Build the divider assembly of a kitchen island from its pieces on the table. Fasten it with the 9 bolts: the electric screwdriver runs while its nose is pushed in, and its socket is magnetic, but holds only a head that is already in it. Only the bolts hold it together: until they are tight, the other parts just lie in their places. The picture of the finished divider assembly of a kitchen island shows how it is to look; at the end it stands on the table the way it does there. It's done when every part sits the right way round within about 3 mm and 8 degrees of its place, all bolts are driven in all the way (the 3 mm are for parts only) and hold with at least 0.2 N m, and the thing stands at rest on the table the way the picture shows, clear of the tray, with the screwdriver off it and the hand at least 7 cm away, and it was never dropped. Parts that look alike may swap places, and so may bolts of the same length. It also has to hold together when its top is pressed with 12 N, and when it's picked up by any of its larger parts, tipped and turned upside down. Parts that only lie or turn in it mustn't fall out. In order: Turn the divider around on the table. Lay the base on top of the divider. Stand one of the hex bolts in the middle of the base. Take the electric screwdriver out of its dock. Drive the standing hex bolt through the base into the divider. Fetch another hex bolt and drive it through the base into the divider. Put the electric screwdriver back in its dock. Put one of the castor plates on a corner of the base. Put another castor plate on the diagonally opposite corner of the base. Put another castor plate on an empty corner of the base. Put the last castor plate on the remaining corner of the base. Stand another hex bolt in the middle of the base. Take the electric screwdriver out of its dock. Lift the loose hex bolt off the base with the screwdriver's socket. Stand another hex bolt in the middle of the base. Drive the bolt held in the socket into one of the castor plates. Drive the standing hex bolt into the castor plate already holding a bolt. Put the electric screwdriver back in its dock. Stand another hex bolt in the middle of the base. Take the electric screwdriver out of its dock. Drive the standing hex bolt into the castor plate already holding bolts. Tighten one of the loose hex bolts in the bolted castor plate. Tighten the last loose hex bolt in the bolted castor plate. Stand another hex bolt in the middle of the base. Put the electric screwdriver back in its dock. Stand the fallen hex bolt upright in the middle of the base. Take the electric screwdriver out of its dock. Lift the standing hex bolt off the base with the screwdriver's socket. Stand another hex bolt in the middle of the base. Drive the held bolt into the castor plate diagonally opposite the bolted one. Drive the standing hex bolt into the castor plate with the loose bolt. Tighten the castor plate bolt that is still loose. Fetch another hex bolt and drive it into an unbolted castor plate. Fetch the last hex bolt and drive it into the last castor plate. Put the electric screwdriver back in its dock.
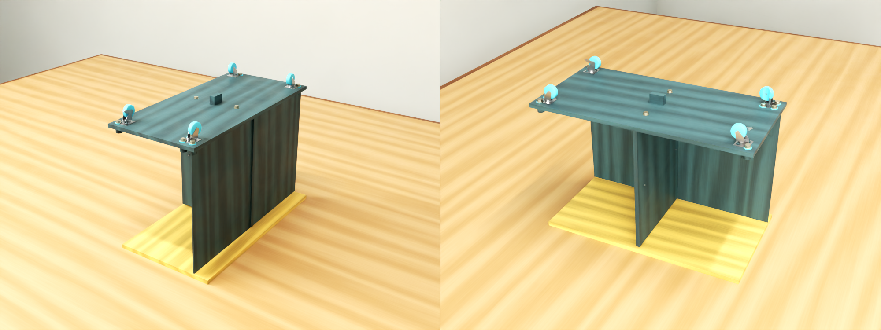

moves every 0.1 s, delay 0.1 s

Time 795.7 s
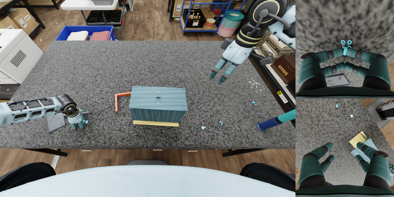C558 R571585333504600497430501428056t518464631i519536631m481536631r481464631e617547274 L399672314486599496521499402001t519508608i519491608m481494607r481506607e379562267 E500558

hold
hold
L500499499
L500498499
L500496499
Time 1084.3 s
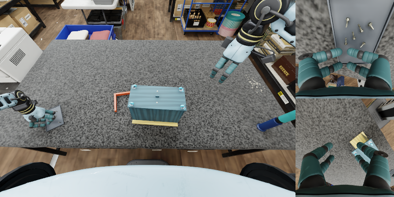C558 R571583333505600497430501429056t518464631i519536631m481536631r481464631e617547274 L353669312509599485589499546008t519512609i519487609m481488609r481512609e381563269 E500558

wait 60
L500501501
L499503503
L499506504500499500500
L500507502
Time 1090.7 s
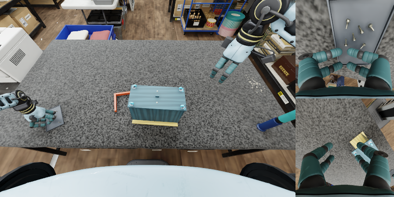C558 R571583333505600497430501429056t518464631i519536631m481536631r481464631e617547274 L353669312509599485589499546008t519512609i519487609m481488609r481512609e381564269 E500558

L501507500
L501506499501499500500
hold
hold
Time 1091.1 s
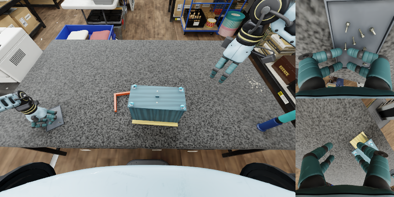C558 R571583333505600497430501429056t518464631i519536631m481536631r481464631e617547274 L353672313509599486588499547008t519512609i519488609m481488609r481512609e383567271 E500558

hold
hold
Li500501501
Lt500501501
hold
hold
L501501499
Li500499501
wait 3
Li500498502
hold
Lt500501502
hold
hold
L500500499i500498502
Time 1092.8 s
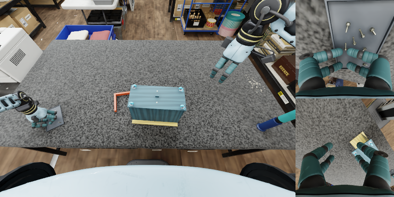C558 R571583334505600497430501429056t518464631i519536631m481536631r481464631e616547275 L353672313509599486588499548007t519511609i519488609m481488609r481512609e383567271 E500558

L501499499
L501498499499500500500t500502501
L501497500t500502501i500498502
hold
hold
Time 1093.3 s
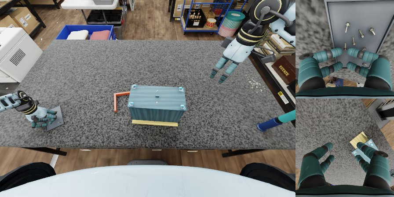C558 R571583333505600497430501429056t518464631i519536631m481536631r481464631e617547274 L353671313509599486588499548009t519513610i519487610m481488609r481512609e383567271 E500558

Lt500499499
Li500500499
hold
Li500501498
Li500501499
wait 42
L501498499
hold
hold
hold
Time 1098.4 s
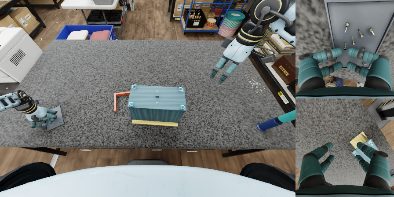C558 R571583333505600497430501429056t518464631i519536631m481536631r481464631e617547274 L353671313509599486588499548008t519512609i519488609m481488609r481512609e383566271 E500558

hold
hold
hold
hold
hold
hold
hold
hold
hold
hold
hold
L501499498
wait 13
L501498499
hold
hold
hold
hold
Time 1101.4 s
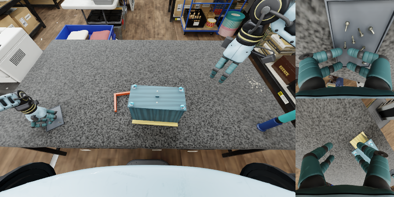C558 R571583333505600497430501429056t518464631i519536631m481536631r481464631e617547274 L353671313509599485588499548008t519512609i519488609m481488609r481512609e382566271 E500558

hold
hold
hold
hold
hold
hold
hold
hold
hold
L501499500
hold
hold
L501500499
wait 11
L501498499
hold
hold
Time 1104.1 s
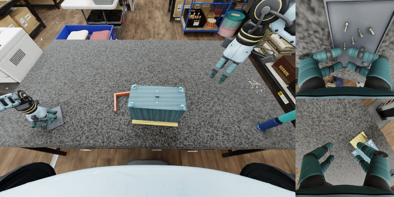C558 R571583333505600497430501429056t518464631i519536631m481536631r481464631e617547274 L353671313509599485588499548008t519512609i519488609m481488609r481512609e382566271 E500558

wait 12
L500499498
hold
hold
hold
hold
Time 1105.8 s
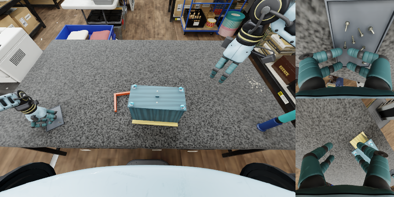C558 R571583333505600497430501429056t518464631i519536631m481536631r481464631e617547274 L353671313509599485588499548008t519512609i519488609m481488609r481512609e382566271 E500558

hold
hold
hold
hold
hold
hold
hold
hold
hold
L501500499
hold
hold
hold
L501499499
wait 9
L501499500
hold
hold
hold
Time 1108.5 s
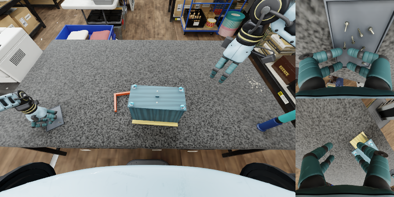C558 R571583333505600497430501429056t518464631i519536631m481536631r481464631e617547274 L353671313509599485588499548008t519512609i519488609m481488609r481512609e382566271 E500558

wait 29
Lt500499500i500501500m500501500r500499500
Lt500495500i500505500m500505500r500495500
hold
Lt500495500i500505500m500505500r500495500
Lt500495500i500505500m500505500r500495500
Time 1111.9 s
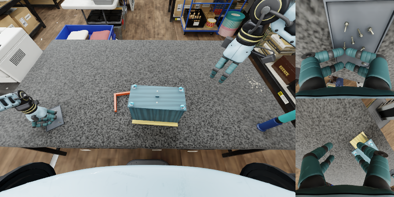C558 R571583333505600497430501429056t518464631i519536631m481536631r481464631e617547274 L353671313509599485588499548000t519508609i519491609m481491609r481508609e383566271 E500558

Lt500499499i500502499m500501499r500499499
Lt500498498i500503498m500503498r500497498
Lt500498499i500503498m500503498r500497498
hold
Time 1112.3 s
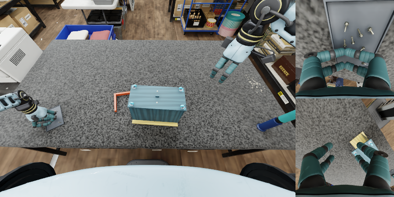C558 R571583333505600497430501429056t518464631i519536631m481536631r481464631e617547274 L353671313509599485588499548000t519505608i519495608m481494609r481506609e383566271 E500558

hold
hold
Lt500499499
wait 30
Lt500501500i500500499m500501499r500499499
Lt500505500i500496500m500497500r500503500
Lt500507500i500493500m500495500r500505500
Lm500495500r500505500
hold
hold
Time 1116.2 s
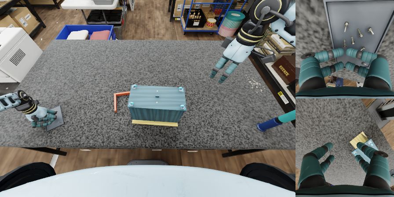C558 R571583333505600497430501429056t518464631i519536631m481536631r481464631e617547274 L353671313509599485588499548005t519511609i519490609m481490609r481510609e383566271 E500558

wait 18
L500498499
hold
hold
hold
hold
hold
hold
hold
hold
hold
hold
hold
hold
hold
hold
L501499498
hold
hold
hold
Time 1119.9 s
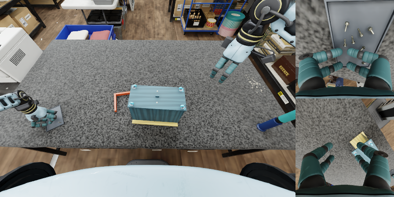C558 R571583333505600497430501429056t518464631i519536631m481536631r481464631e617547274 L353671313509599485588499548008t519512609i519488609m481488609r481512609e382566271 E500558

hold
hold
hold
hold
hold
hold
hold
hold
hold
hold
L501499500
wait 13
L500499499
hold
L500500499
hold
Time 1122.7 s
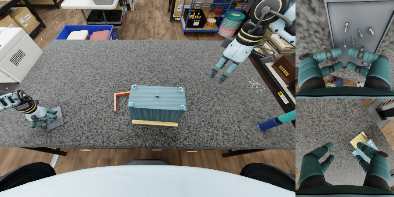C558 R571583333505600497430501429056t518464631i519536631m481536631r481464631e617547274 L353671313509599485588499548008t519512609i519488609m481488609r481512609e382566271 E500558

hold
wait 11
L501498499
hold
hold
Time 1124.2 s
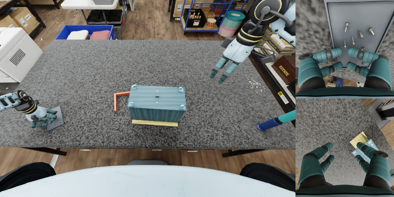C558 R571583333505600497430501429056t518464631i519536631m481536631r481464631e617547274 L353671313509599485588499548008t519512609i519488609m481488609r481512609e383566271 E500558

L501499499
hold
hold
hold
hold
hold
hold
hold
L501499499
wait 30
Lt500496500i500504500m500505500r500495500
Lt500495500
Li500505500m500505500r500495500
Lt500495500i500505500m500505500r500495500
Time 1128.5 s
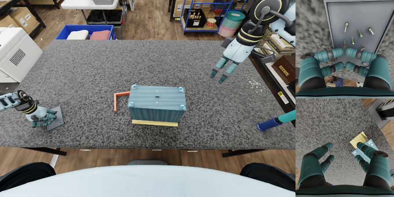C558 R571583333505600497430501429056t518464631i519536631m481536631r481464631e617547274 L353671313509599485588499548001t519508609i519491609m481492609r481508609e383566271 E500558

Li500505500
Lt500499499i500502499m500503498r500497498
Lt500498499i500503498m500503498r500497498
Lm500504497r500496497
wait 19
Lt500498498i500504497m500504497r500496497
Lt500496497i500506496m500507496r500493496
Lm500507495r500493495
L501498499
L501497499i500506496
L500494499
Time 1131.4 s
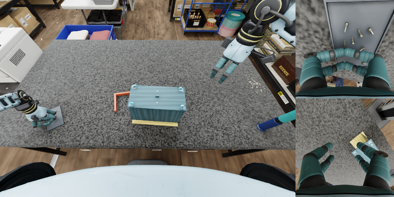C558 R571583333505600497430501429056t518464631i519536631m481536631r481464631e617547274 L353671313509599485588499548000t519505609i519494609m481494609r481506609e382566271 E500558

L500492498
L502488496
L504486493
L507486488
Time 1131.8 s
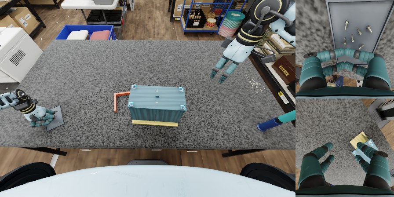C558 R571583333505600497430501429056t518464631i519536631m481536631r481464631e617547274 L353668312509599485588499548000t519505609i519494609m481494609r481506609e381564270 E500558

L509487484
L508491486
hold
hold
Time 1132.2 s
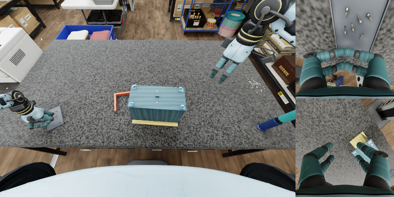C558 R571583333505600497430501429056t518464631i519536631m481536631r481464631e617547275 L356665309509599486588499548000t519505609i519494609m481494609r481506609e377559264 E500558

hold
hold
hold
hold
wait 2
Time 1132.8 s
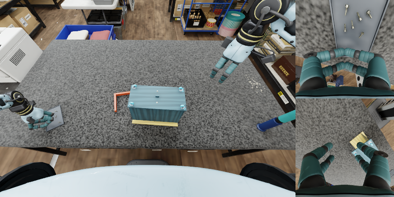C558 R571583333505600497430501429056t518464631i519536631m481536631r481464631e617547274 L356664308509599485588499548000t519505609i519494609m481494609r481506609e377559263 E500558

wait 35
L500500501500499500500i500505496
L497504506500498500500t500499498i500503497m500503497r500497497
L495509511500496500500t500504500i500497499m500497499r500503499
L494511514500495501500t500507500i500494500m500494500r500506500
L496510512r500506500
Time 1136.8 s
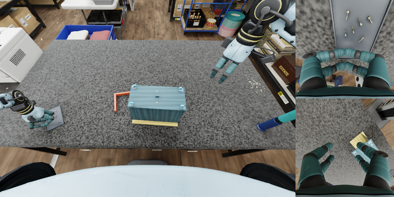C558 R571583333505600497430501429056t518464631i519536631m481536631r481464631e617547275 L355666310510598485587499550000t519507608i519493608m481493609r481507609e378560265 E500558

L498506508501497501500
Lm500498500
hold
hold
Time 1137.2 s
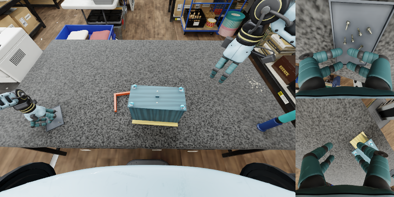C558 R571583333505600497430501429056t518464631i519536631m481536631r481464631e617547274 L354668313510599486585499553008t519512609i519488609m481488609r481512609e381564269 E500558

hold
hold
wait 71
L500498500
L495494507
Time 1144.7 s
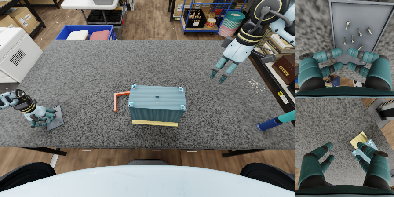C558 R571583333505600497430501429056t518464631i519536631m481536631r481464631e617547274 L354669313509599486585499553008t519512609i519488609m481488609r481512609e381564269 E500558

L489489516500499500500
L487488520500491500500
L488489520500481500500m500501500r500499500
L491493514500470500500m500501500
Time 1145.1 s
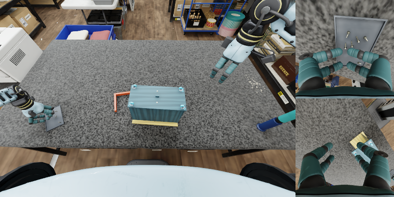C558 R571583333505600497430501429056t518464631i519536631m481536631r481464631e617547274 L350666318510599487582499557008t519512609i519488609m481488609r481512609e384567273 E500558

L495497508501461500500m500501500
L498499503501456501500m500499500
L499500501500454501500m500500499
L499501501500453501500t500499500i500501500m500499500e498501497
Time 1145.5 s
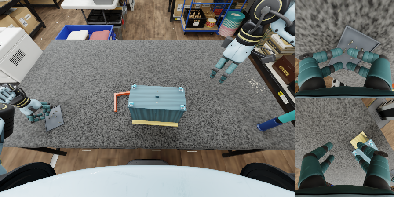C558 R571583333505600497430501429056t518464631i519536631m481536631r481464631e617547274 L348665321515599492552499585008t519512609i519488609m481489609r481511609e392575279 E500558

L499501502500453500500e489492491
L499501502500453500500
L499500501500453500500
L499500501500453500500m500501500
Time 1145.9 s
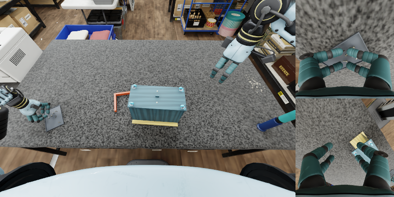C558 R571583333505600497430501429056t518464631i519536631m481536631r481464631e617547274 L348665323516599500503499600006t519511609i519489609m481488609r481511609e389574277 E500558

L499500500500453500500
L499501501501453501500
L499501501500453501500
L500500502500453500500
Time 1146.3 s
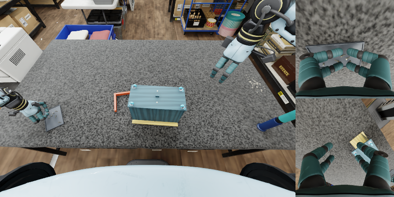C558 R571583333505600497430501429056t518464631i519536631m481536631r481464631e617547274 L347666324513599508453499588006t519511609i519489609m481489609r481511609e384569272 E500558

L500500502500453500500
L500500502501452500500
L500501502500453500500
L500500502500452500500t500498499i500503498m500503498r500497498
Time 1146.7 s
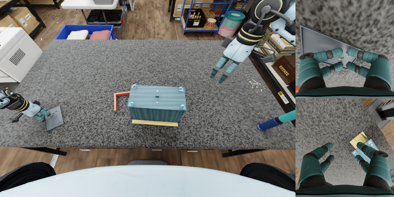C558 R571583333505600497430501429056t518464631i519536631m481536631r481464631e617547274 L346666325507599513415499553006t519511609i519489609m481489609r481511609e381565269 E500558

L500500503500453500500t500497498i500505497m500505497r500495497
L499500503500453500500r500495497
L499501503500453500500t500501501i500499501m500499501r500501501e500499500
L499501503500454500500t500501502
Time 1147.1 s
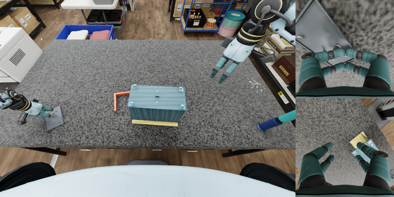C558 R571583333505600497430501429056t518464631i519536631m481536631r481464631e617547274 L345667326500599515400499504000t519509607i519493606m481493607r481507607e380562268 E500558

L499500503500455500500
L499500502500462500500e502502503
L500500502500470500500m500499501
L500500501500481500500i500500501
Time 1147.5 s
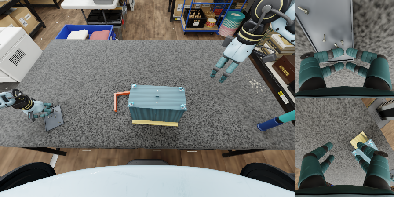C558 R571583333505600497430501429056t518464631i519536631m481536631r481464631e617547274 L344667327493599513409499458004t519510609i519490608m481490608r481510609e380562269 E500558

hold
hold
hold
hold
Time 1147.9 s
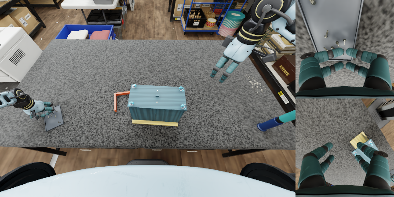C558 R571582333505600497430501429056t518464631i519536631m481536631r481464631e616547274 L344667327492599512415499447004t519510609i519490609m481490609r481510609e381562269 E500558

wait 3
L501501498
L502503498
L502505498
L501505499
L501505499
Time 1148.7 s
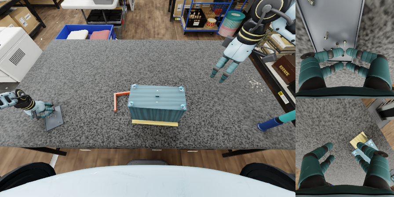C558 R571582333505600497430501429056t518464631i519536631m481536631r481464631e617547274 L345668327492599512415499448004t519510609i519490609m481490609r481510609e381563270 E500558

L500504499
L500504499
L500504499
hold
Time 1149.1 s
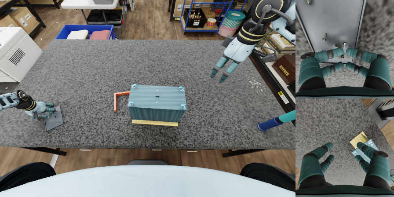C558 R571582333505600497430501429056t518464631i519536631m481536631r481464631e617547274 L344670327492599512415499448004t519510609i519490609m481490609r481510609e382564270 E500558

hold
hold
hold
hold
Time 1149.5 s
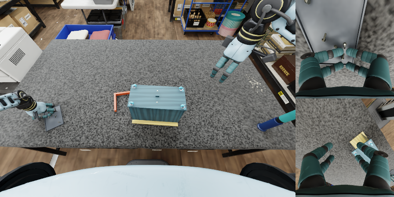C558 R571583333505600497430501429056t518464631i519536631m481536631r481464631e617547274 L344671327492599512415499448004t519510609i519490609m481490609r481510609e382565271 E500558

hold
Lt500496500i500504500m500503500r500497500
Lt500495500i500505500m500505500r500495500
Lt500495500i500505500
Lt500499500i500501500m500501500r500499500
Lt500497498i500505497m500504498r500497498
